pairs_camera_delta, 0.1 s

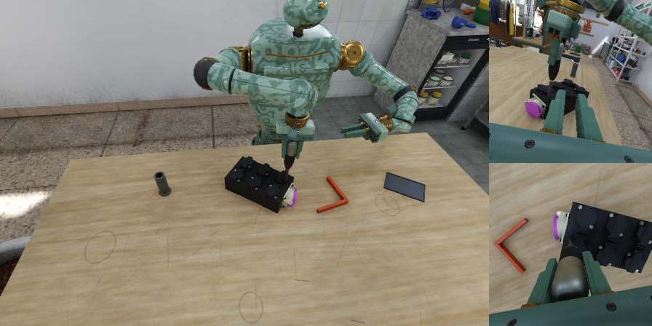R 152 -30 825, -1 76 65, -100 -4 3, 34. L 363 -108 884, -97 20 -9, -21 -71 68, 16. Base. Camera 797, 1 -69 -72

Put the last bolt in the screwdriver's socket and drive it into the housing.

R: position x=-2 y=-11 z=-12 rotation rx=+0.2 ry=+0.1 rz=+0.0 grip=-10 | L: position x=+0 y=+1 z=+0 rotation rx=+0.1 ry=+0.1 rz=+0.0
